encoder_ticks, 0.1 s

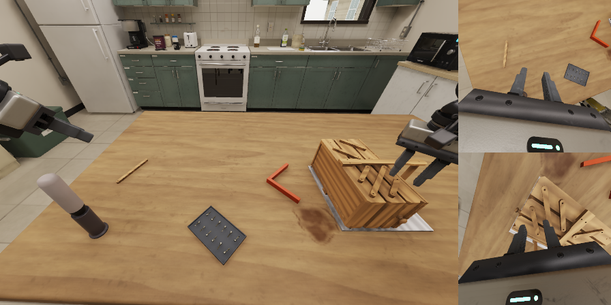R joints 72 75 -58 100 -92 105 -113, 408 -413 198, 0 0 -100, 69 72 0, 34. L joints 80 87 -57 116 -81 75 1, 430 336 290, 50 -29 -82, -50 -86 0, 32. Torso joints 360. Base. Camera 127 2 485, 78 2 -62, 2 -100 0
2868,2898,1383,3181,1000,3242,761,34,2955,3034,1396,3371,1128,2903,2058,32,360,0,0,2048

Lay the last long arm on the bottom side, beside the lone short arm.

2874,2874,1382,3174,993,3249,765,34,2952,3063,1397,3383,1135,2896,2060,32,360,-10,0,2067
